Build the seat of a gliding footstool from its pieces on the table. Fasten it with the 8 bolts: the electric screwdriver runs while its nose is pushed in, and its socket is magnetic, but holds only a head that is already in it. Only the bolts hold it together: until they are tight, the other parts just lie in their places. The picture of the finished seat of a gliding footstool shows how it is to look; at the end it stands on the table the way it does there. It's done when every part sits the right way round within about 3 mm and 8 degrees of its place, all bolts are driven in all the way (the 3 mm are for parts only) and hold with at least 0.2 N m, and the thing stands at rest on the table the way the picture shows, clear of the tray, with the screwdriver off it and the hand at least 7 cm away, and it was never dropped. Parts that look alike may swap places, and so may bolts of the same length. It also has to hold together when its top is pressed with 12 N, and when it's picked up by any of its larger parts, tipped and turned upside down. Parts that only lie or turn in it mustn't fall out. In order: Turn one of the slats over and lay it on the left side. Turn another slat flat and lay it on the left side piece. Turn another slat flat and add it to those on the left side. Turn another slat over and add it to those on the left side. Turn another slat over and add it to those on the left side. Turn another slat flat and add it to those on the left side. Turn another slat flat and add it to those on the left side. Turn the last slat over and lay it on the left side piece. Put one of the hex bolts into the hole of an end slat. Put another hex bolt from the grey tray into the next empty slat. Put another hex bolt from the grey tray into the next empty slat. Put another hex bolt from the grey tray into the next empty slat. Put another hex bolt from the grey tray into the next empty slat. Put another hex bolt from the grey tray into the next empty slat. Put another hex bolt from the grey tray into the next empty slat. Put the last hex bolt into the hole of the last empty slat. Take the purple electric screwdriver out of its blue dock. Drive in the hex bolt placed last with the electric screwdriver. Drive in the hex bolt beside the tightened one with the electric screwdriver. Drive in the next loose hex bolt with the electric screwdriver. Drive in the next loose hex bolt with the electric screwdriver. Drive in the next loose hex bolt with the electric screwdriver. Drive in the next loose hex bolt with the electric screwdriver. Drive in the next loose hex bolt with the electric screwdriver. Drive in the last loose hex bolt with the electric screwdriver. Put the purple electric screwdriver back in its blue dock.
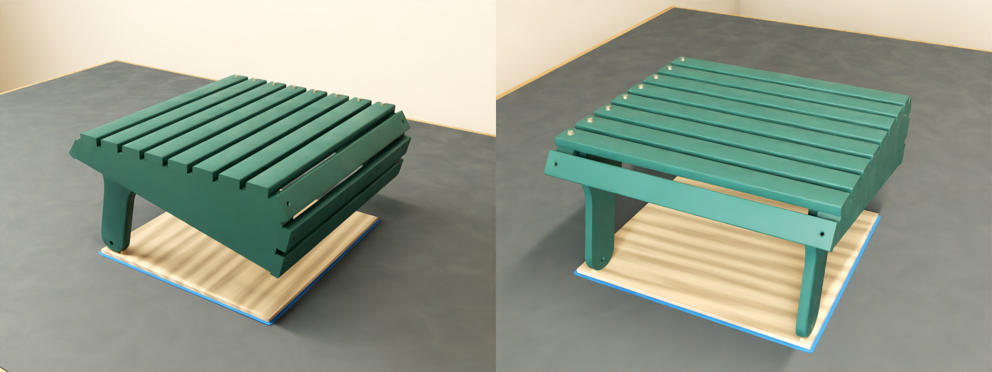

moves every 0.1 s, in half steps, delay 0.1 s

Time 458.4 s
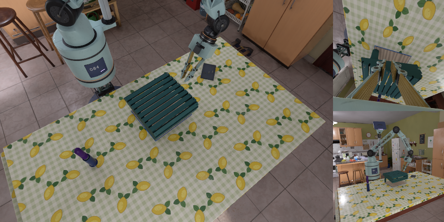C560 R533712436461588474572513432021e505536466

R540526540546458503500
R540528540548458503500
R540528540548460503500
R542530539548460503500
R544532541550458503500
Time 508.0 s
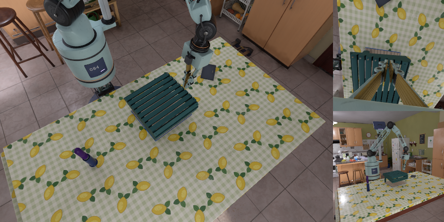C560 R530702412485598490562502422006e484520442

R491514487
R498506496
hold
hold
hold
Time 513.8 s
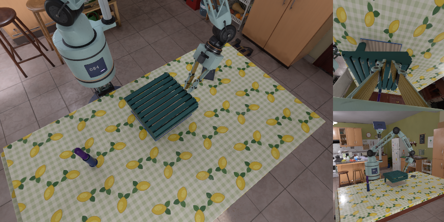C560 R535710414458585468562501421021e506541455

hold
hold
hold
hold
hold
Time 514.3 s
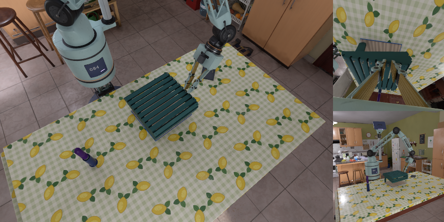C560 R535711414458585468562501421020e506541455

hold
hold
hold
hold
hold
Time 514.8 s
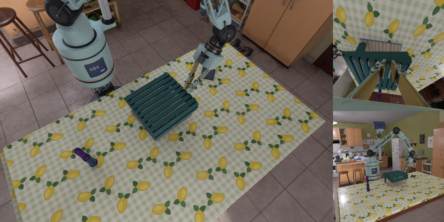C560 R535711414458585468562501421020e506541455

hold
hold
hold
hold
hold
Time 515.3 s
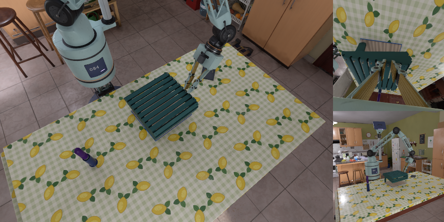C560 R535711414458585468562501421020e506541455

hold
hold
hold
hold
hold
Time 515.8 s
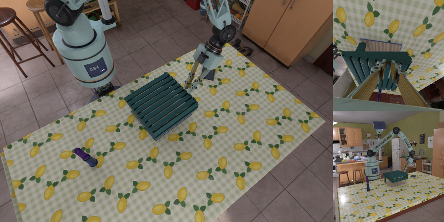C560 R535711414458585468562501421020e506541455

hold
hold
hold
hold
hold
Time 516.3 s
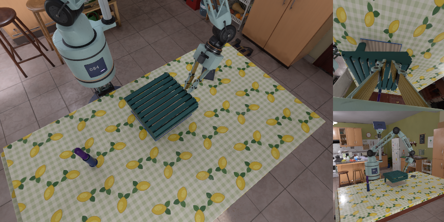C560 R535711414458585468562501421020e506541455

hold
hold
hold
hold
hold
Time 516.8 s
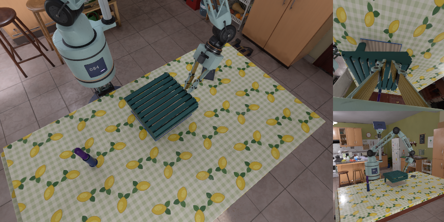C560 R535711414458585468562501421020e506541455

hold
hold
hold
hold
hold
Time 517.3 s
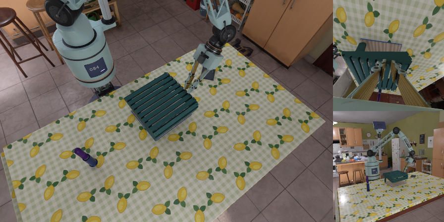C560 R535711414458585468562501421020e506541455

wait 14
R502496502
R505488507
R512486517502500498500
R526500535502498496500
R541518553504494496500
R551532568507488493500
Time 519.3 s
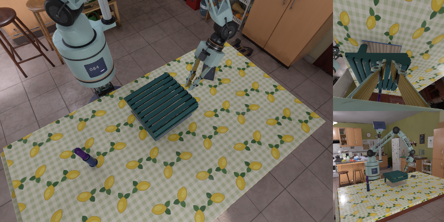C560 R539710420460586469563501422020e507541460

R555538574511482487500
R553540574514480483500
R553542572516480484500
R553540572518480484500
R557540572518480484500
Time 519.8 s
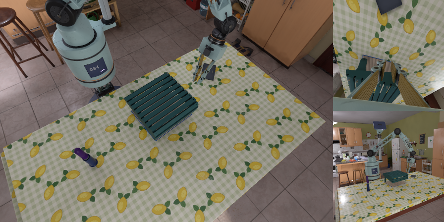C560 R552719437472592471574501432020e510543469

R557544572520480484500
R557546574522480484500
R555544574522480484500
R557544572522480486500
R559542573522480486500
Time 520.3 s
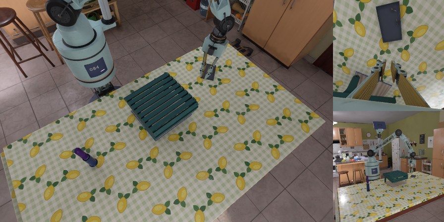C560 R568732459488598483586501449021e516551477

R559544571522480486500
R553544568521482488500
R550542564519484490500
R543536553513490493500
R536530540509494493500
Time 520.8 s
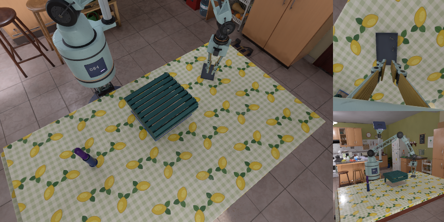C560 R583744477497600497593502464020e522561482

R522526524
R511518511
R503508506
R500504502
hold
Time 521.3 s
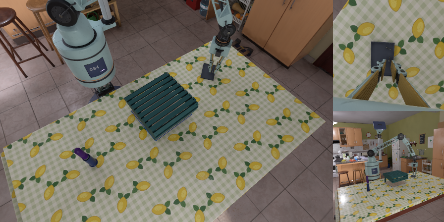C560 R587748483499600499594501466020e524565483

hold
hold
hold
hold
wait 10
R500504498500500500492
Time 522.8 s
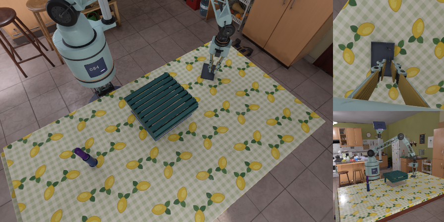C560 R587749482500600500594500466020e523565483

R502512496
R502518496
R500516498
R500512500
R502508500
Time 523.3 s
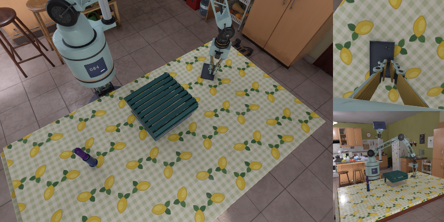C560 R587752482499600500594501466013e525568482

R500506500
R496502502
R494502503
R494500503
R494500501
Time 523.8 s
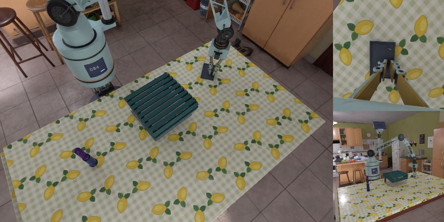C560 R586753482500600500594500466012e525568483

R494500501
R496500502
R496498502
hold
R500496500
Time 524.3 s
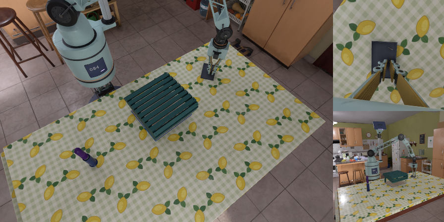C560 R585753483500600500594500466012e525567483

R502496500
hold
hold
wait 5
R500492500
R500482500502502500500
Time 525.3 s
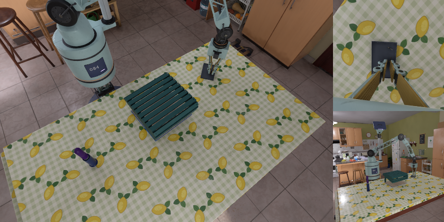C560 R585752483500600500594500466012e524566483

R500478500506502499500
R498484498513502495500
R496492498519504494500
R496494498525506493500
R500494498527506491500
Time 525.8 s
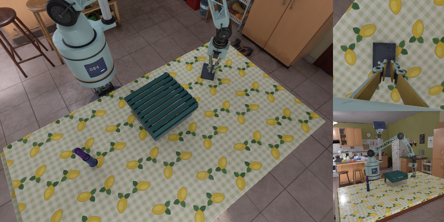C560 R585748483503599509593500463012e522562476

R500494496525506491500
R500494496525506489500
R500496498527504489508
R500496496527504489500
R500498500527506489500
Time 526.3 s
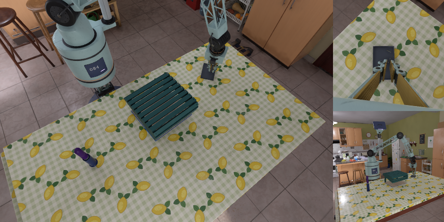C560 R585747482512595528591500459012e521561465

R498498500532506485500
R500498500536508482500
R502498500538508482500
R502500502541508478500
R502502504543510476500
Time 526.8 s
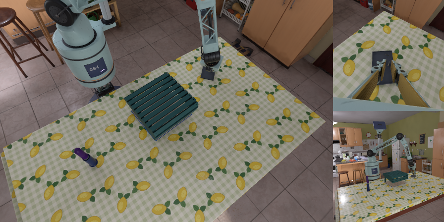C560 R585746483528580553588501453020e521569446

R502508502536508480500
R504512502524504484500
R504512502515502492500
hold
R500502500
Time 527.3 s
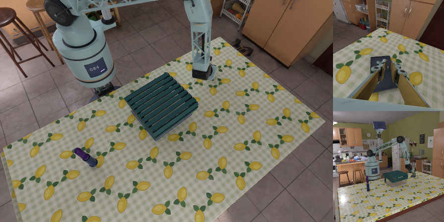C560 R586748483540563567586501448020e523581436

hold
hold
hold
hold
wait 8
R500502500500502500492
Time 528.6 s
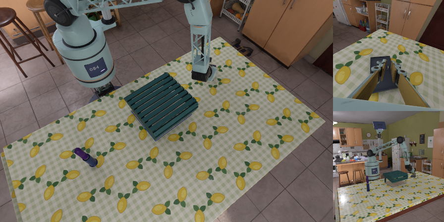C560 R585748483540562567586501448020e523582436

R500510500500504500500
R500518502500504500500
R500520500500504500500
R500516500500504500500
R500510500
